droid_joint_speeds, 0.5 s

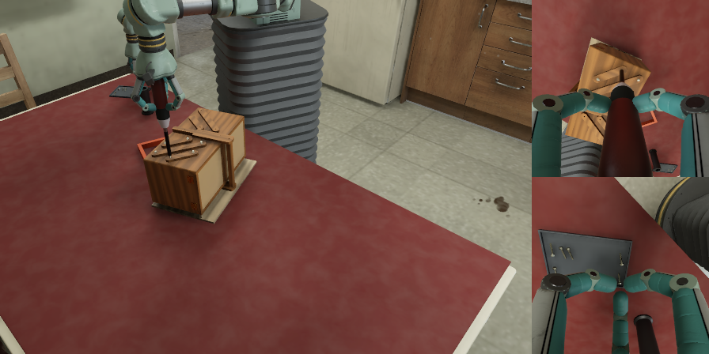R joints 68 39 -85 99 -139 100 83, 489 -201 75, 0 0 -100, -58 81 0, 11, tips 0 -14 133, 12 7 133, -12 7 133. L joints 115 59 -117 56 -115 113 -33, 517 578 324, 0 2 -100, 99 17 1, 26, tips 0 23 132, 18 -9 132, -17 -8 132. Torso joints 399. Base. Camera 634 1547 835, -29 -74 -61, -93 37 -1

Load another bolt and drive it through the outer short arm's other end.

[0.00, 0.00, 0.00, 0.00, 0.00, 0.00, 0.00, 0.92, 0.000, 0.000, 0.000, 0.000, 0.000, 0.000, 0.000, 0.000, 0.000, -0.01, -0.01, 0.00, -0.05, 0.01, 0.00, -0.03, 0.92, 0.000, 0.000, 0.000, 0.000, 0.000, 0.000, 0.000, 0.000, 0.000, 0.000, 0.000, 0.000, 0.000]
